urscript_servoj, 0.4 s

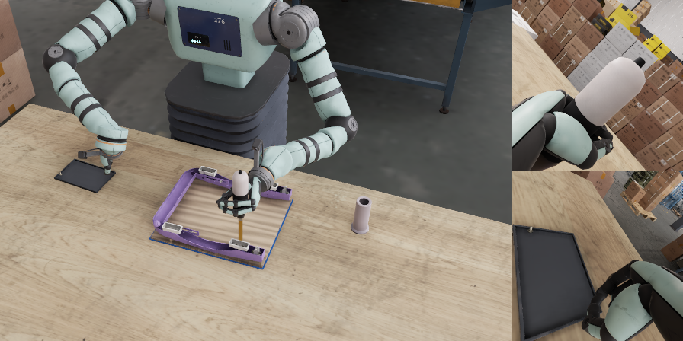R joints 71 40 -84 88 130 -128 -101, 420 -193 26, 13 -7 -99, -82 -57 -6, 0, tips 15 32 90, 16 43 92, 6 37 53. L joints 16 36 -11 106 3 -27 143, 592 254 204, 70 -71 0, -71 -70 11, 0, tips 13 -31 102, 17 -37 103, 4 -35 101. Torso joints 240. Base. Camera 1477 688 1132, -71 -28 -64, -37 93 1
servoj([1.2470, 0.6909, -1.4580, 1.5405, 2.2769, -2.2327, -1.7692]) # right
rq_move(255) # right
set_thumb([0.015, 0.032, 0.090]) # right
set_index([0.016, 0.043, 0.092]) # right
set_middle([0.006, 0.037, 0.053]) # right
servoj([0.2823, 0.6341, -0.1984, 1.8586, 0.0542, -0.4758, 2.4896]) # left
rq_move(255) # left
set_thumb([0.013, -0.031, 0.102]) # left
set_index([0.017, -0.037, 0.103]) # left
set_middle([0.004, -0.035, 0.101]) # left
set_torso([0.240])
set_base([0.000, 0.000, 0.0000])

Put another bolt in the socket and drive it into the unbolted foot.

servoj([1.2198, 0.7161, -1.3865, 1.5240, 2.3155, -2.0894, -1.6690]) # right
rq_move(254) # right
set_thumb([0.017, 0.044, 0.083]) # right
set_index([0.018, 0.032, 0.084]) # right
set_middle([0.006, 0.037, 0.054]) # right
servoj([0.3738, 0.6596, -0.2720, 1.9652, 0.2993, -0.7640, 2.5683]) # left
set_thumb([0.017, -0.047, 0.097]) # left
set_index([0.014, -0.014, 0.088]) # left
